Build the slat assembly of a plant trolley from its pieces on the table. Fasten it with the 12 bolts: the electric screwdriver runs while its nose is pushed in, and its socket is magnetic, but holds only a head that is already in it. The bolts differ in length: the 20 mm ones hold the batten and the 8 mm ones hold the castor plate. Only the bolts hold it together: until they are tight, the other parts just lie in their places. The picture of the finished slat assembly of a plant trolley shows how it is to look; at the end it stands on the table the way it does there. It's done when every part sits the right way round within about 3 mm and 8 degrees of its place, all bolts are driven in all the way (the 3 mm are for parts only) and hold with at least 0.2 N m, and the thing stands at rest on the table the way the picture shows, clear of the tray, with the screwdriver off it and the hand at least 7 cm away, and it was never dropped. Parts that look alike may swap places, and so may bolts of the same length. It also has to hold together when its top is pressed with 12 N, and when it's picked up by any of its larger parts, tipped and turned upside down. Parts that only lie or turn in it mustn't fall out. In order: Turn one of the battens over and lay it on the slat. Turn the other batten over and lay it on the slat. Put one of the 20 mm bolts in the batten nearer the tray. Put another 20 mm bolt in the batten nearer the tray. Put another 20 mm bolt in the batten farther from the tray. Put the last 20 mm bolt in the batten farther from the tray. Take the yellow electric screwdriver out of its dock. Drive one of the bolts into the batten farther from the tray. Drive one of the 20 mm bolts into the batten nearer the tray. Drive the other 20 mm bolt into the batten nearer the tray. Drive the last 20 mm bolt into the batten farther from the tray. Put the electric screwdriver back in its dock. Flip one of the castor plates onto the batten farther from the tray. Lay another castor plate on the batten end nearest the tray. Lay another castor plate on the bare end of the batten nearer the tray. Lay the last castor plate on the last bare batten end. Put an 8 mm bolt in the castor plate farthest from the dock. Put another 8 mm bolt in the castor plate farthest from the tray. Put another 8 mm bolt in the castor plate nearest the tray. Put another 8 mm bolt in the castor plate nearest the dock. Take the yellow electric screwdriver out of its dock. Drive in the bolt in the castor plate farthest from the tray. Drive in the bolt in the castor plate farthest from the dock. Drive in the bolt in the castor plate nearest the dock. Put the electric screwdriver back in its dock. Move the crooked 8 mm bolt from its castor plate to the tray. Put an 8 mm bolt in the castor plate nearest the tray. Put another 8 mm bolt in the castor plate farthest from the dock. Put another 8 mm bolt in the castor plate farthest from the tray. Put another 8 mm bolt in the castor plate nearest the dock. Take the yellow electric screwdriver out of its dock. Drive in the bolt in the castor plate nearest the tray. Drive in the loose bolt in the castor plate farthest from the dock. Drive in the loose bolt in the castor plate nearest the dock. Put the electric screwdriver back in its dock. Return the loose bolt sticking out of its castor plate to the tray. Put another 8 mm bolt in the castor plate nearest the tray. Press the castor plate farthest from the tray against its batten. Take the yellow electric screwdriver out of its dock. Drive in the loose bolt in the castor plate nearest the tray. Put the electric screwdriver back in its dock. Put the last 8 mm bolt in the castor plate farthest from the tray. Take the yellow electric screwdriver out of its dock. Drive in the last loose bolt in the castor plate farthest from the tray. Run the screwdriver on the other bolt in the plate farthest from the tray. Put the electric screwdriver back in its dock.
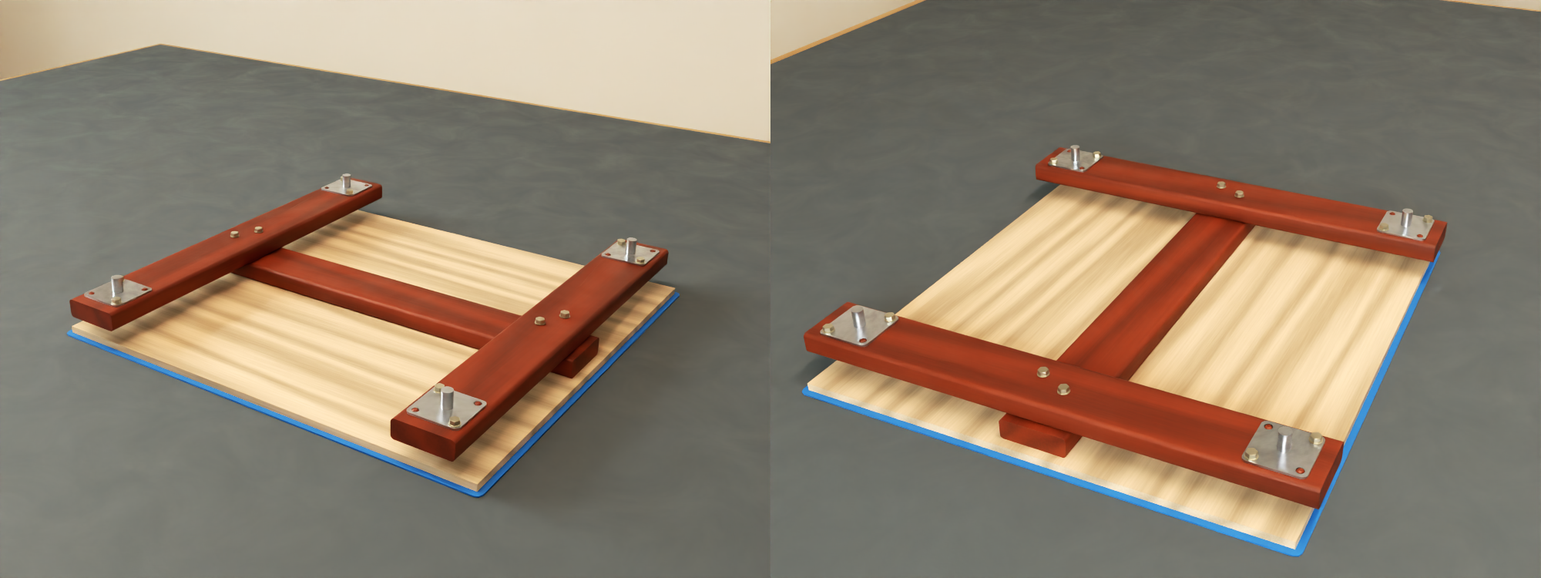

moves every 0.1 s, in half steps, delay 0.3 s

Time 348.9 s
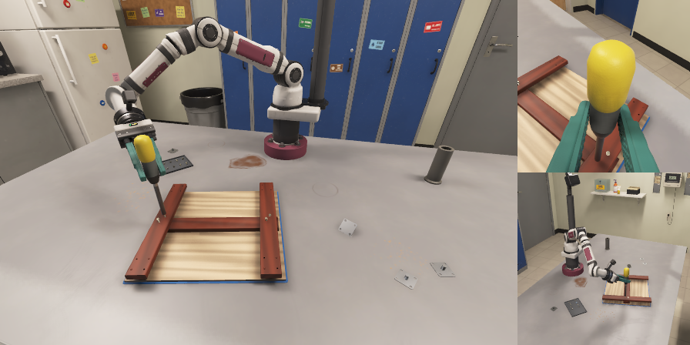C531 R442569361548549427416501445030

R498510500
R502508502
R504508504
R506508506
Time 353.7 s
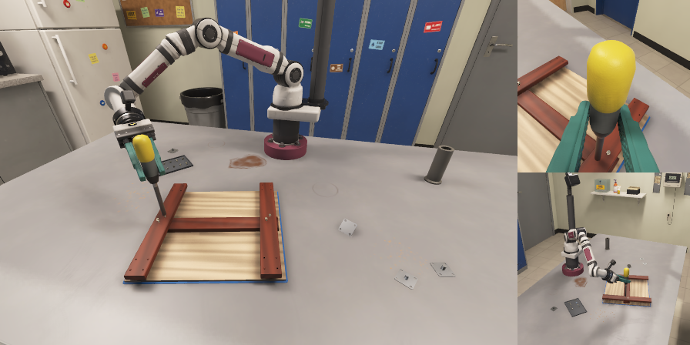C531 R441569361549549427416502445029

R500502500
R500498500
R500492502
R498486502
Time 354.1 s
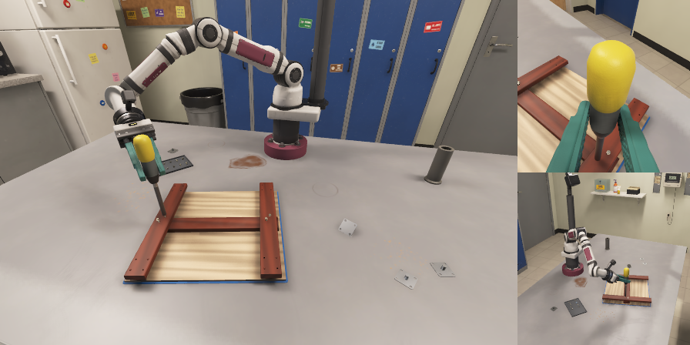C531 R441569361548549427416501445029

R498478502
R500480498
R502484496
R504490494
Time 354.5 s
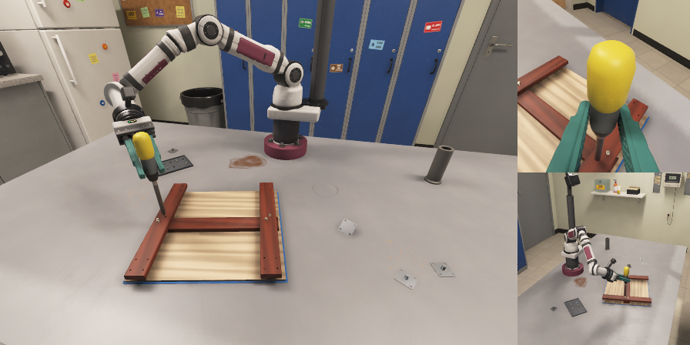C531 R441567361548550428416501445029

R506494494
R506498494
hold
R502498498
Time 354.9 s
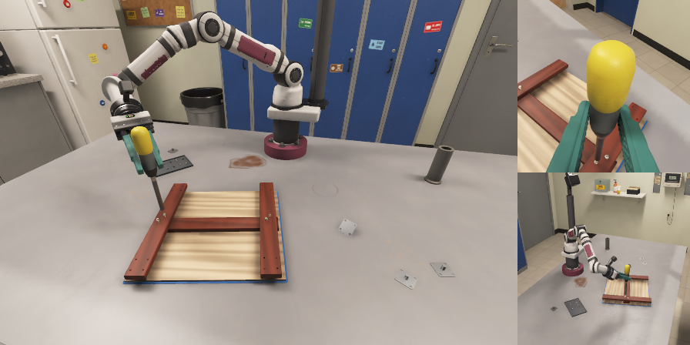C531 R442564360548550428416501445029

R500498498
hold
hold
hold
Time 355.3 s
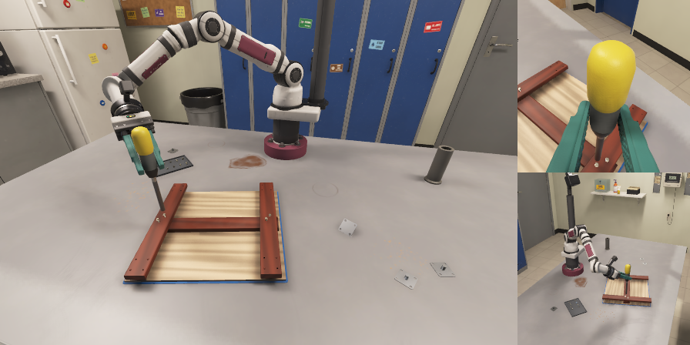C531 R442564359548550428416501445029

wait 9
R500502502
R498506502
R498508504
R498510504
R498510504
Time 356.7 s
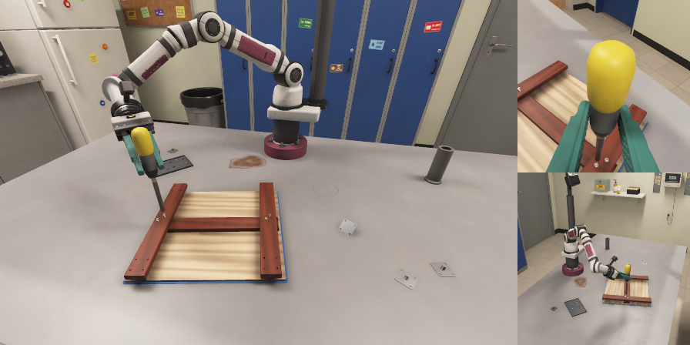C531 R442564359548550428416501445029

R498510502
R500510502
R502508502
R502508502
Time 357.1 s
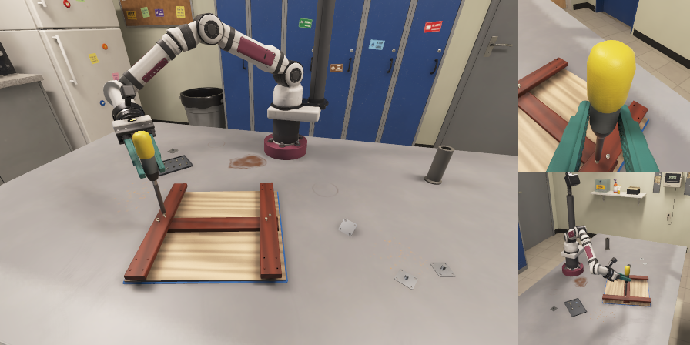C531 R442567360548550428416501445029

R500508502
R500508502
R500508500
R500510500
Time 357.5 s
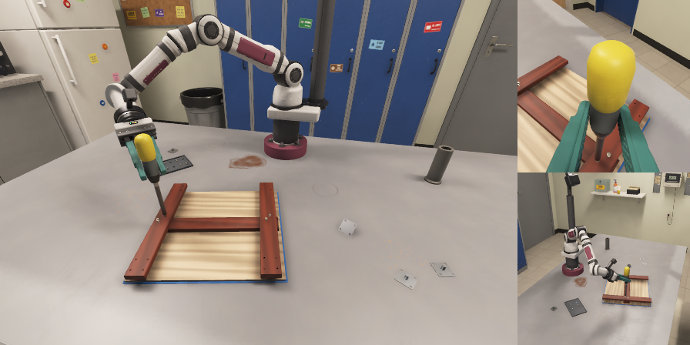C531 R442568360548550428416501445029

hold
R502510502
R504510500
hold
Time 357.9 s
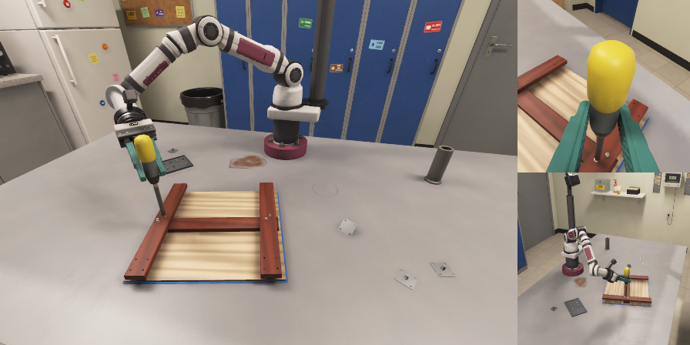C531 R442569360547550427416499445030

R502510498
hold
hold
hold
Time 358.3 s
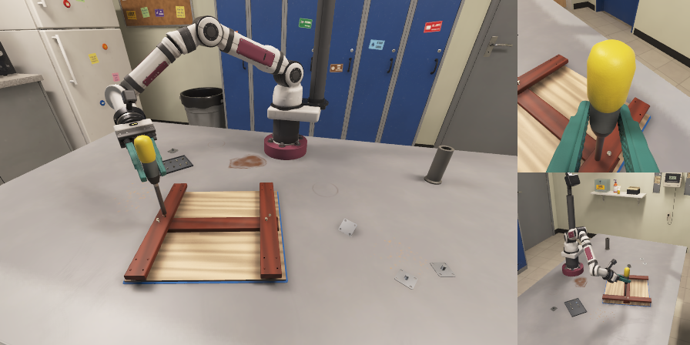C531 R442569360548549428416502445029

hold
hold
R502512500
hold
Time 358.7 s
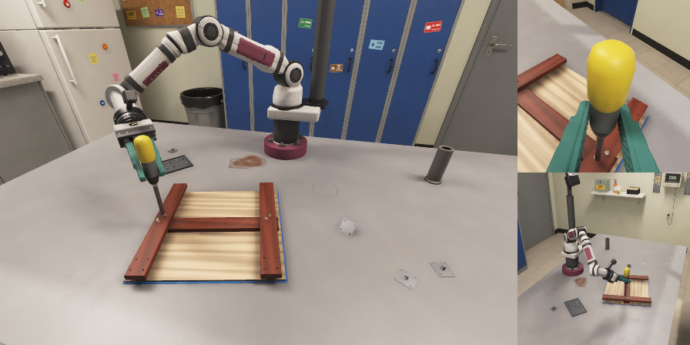C531 R442569360547551428416500445029

R500500500
hold
hold
hold
